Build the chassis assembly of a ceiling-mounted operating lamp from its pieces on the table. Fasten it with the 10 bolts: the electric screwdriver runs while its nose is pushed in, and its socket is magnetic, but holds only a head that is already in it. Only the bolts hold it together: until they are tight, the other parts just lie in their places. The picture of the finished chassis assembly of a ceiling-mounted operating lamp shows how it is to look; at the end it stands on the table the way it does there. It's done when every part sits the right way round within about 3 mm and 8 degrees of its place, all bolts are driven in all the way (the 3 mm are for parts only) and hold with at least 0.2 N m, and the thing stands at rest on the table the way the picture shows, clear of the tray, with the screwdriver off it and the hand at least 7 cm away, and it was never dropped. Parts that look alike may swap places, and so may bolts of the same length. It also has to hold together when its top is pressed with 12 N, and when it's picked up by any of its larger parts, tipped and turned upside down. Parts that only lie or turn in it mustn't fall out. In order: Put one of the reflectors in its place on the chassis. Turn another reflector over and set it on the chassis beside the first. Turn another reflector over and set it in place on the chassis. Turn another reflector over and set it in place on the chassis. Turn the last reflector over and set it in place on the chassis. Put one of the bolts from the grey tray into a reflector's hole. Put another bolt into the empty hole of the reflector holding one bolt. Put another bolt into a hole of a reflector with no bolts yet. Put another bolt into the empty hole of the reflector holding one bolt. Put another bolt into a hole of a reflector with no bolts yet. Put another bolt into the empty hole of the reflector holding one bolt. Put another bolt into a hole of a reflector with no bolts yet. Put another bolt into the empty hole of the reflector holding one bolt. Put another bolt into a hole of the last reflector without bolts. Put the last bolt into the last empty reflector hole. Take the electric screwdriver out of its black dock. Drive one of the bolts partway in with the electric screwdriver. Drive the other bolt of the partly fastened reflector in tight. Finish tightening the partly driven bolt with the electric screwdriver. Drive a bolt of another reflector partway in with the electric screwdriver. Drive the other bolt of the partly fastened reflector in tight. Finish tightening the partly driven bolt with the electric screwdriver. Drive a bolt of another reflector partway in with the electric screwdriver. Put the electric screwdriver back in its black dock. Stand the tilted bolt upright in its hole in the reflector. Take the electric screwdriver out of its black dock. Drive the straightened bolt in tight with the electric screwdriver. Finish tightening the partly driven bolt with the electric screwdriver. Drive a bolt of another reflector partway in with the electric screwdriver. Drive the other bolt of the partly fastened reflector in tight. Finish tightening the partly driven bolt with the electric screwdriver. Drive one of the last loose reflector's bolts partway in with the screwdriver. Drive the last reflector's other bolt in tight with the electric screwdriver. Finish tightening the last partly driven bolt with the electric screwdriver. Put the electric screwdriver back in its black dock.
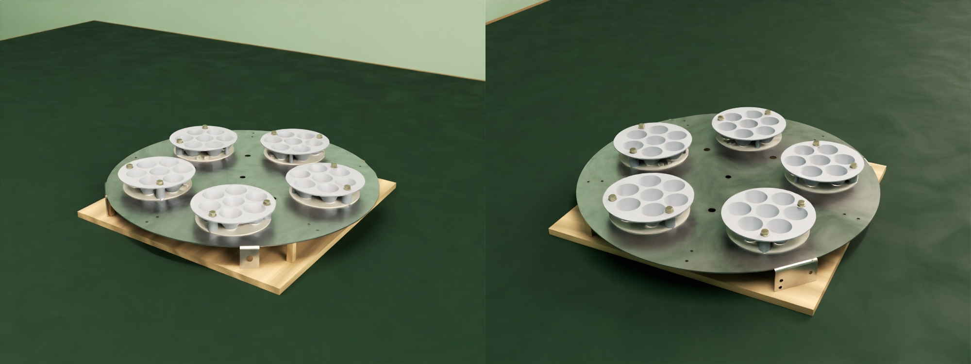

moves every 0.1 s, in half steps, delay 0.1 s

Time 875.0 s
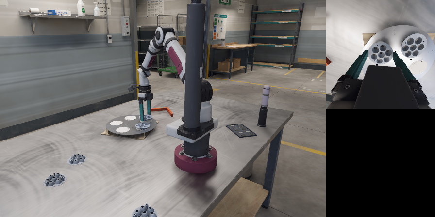C519 R478616548500600499463499407074

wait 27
R502502500
R502504500
R502506502
R502508502502500500500
hold
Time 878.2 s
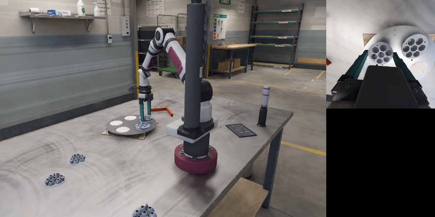C519 R478617549500600499463499407074

hold
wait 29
R498500500
hold
hold
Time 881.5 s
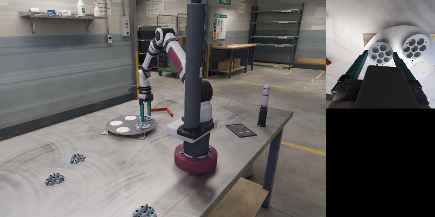C519 R478618549500600500463500407074

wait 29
R500502500
R500504500
R500506500500500500514
hold
hold
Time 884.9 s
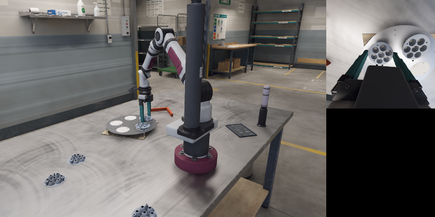C519 R478618549500600499463500407074

hold
hold
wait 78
R500496500
R500492500
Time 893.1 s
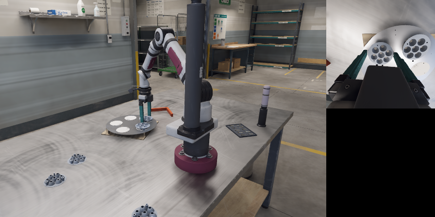C519 R478618549500600499463500407080

R498486498
R499478496500498500500
R491472489497492504500
R481470477497486508500
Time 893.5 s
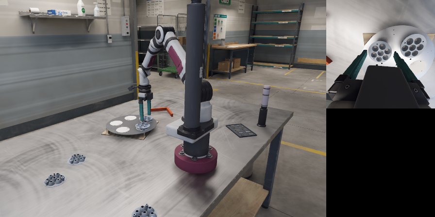C519 R478615548500600499465499406080

R465472459496478514500
R450476441493470519495
R439482429493462525500
R434488420490458527500
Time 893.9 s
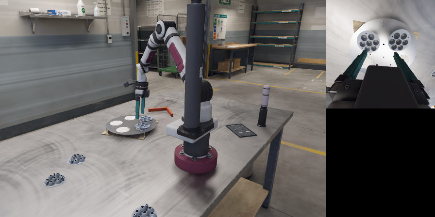C519 R469609538489599495483493402080

R433494416490458527500
R431496414488458529500
R433500414488456529500
R433502416488456529493
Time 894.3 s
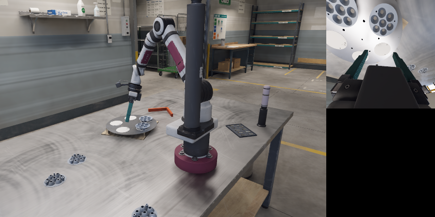C519 R455608520474595483516487402075

R435502416486458528500
R435500416486458528500
R435502414486458530500
R437506413484460530500
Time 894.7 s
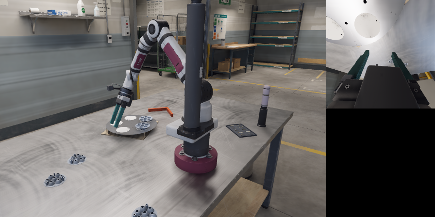C519 R441608502464587465549485414068

R437510411484460528500
R439512411484460528500
R441512411482462528500
R445512414482464528500
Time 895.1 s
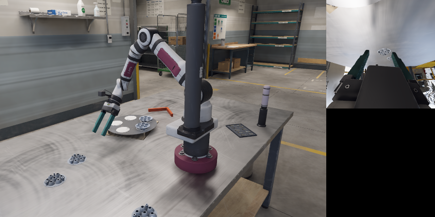C519 R428610483462574445574489434068

R449514418482466526500
R452518423483468524500
R460524436485474520500
R472530454488482516500
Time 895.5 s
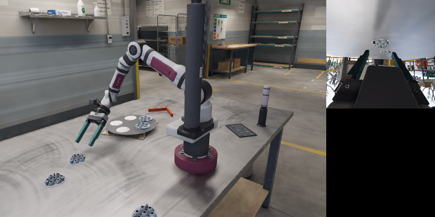C519 R418614465467560427589496455068

R484528472493490509500
R494524485497496506500
R499514494
hold
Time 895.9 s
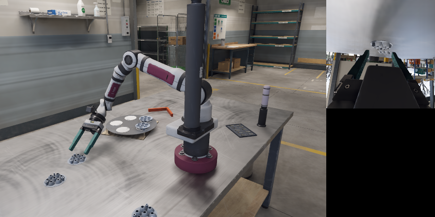C519 R415619460468555423593500462068

R500502502500500500500
hold
hold
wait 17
R498504498
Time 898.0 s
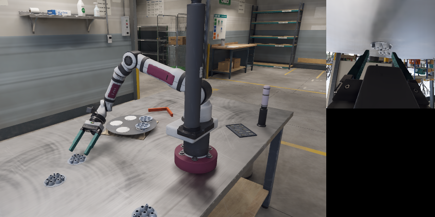C519 R415619460468555423593500462068

R498508498
R500512498
R502516500
R502518500
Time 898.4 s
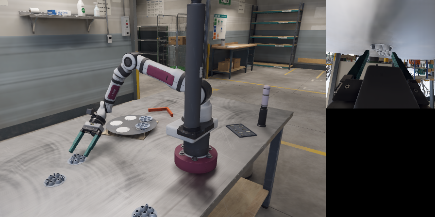C519 R415621460468555423593500462068

R500514500500500500485
R500508500
hold
hold
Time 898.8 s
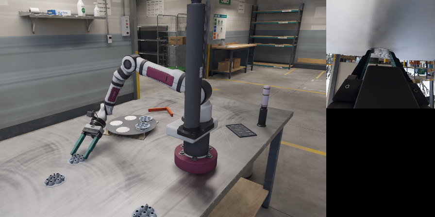C519 R415624460468555422593500462057

hold
R500500500500500498495
hold
R500502500500500500500
hold
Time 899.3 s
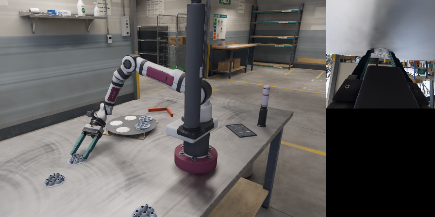C519 R415624460469555422593499462056

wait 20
R500500500
R500496500
R500490500
R498476502503498505500
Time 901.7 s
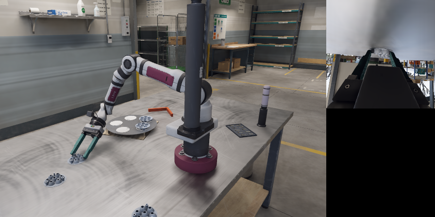C519 R415623460469555422593500462056

R496464501506492513500
R492458499515482526500
R488454496523472541500
R485458492531462557500
